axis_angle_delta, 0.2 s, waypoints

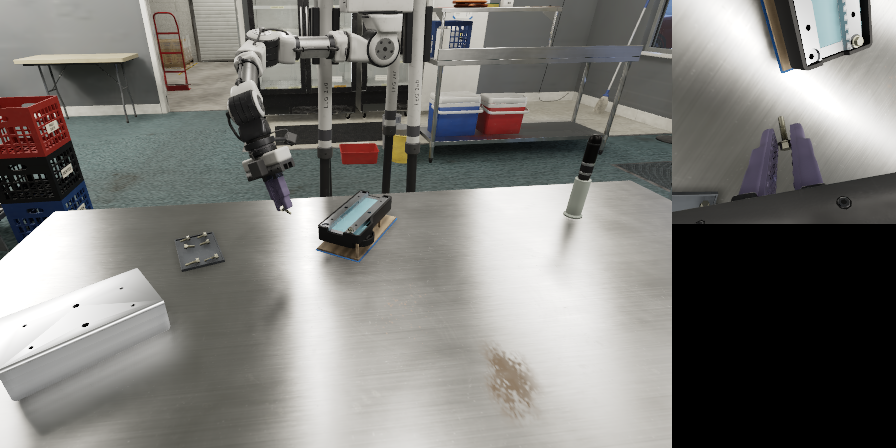R 730 -314 124, 27 30 -92, 56 73 40, 14. Base. Camera 1577 -289 520, -88 10 -47, 12 99 -1

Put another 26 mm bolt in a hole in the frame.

position: 0.0 0.0 -0.1; gripper: 1.0
base: -1.0 2.7 0.0
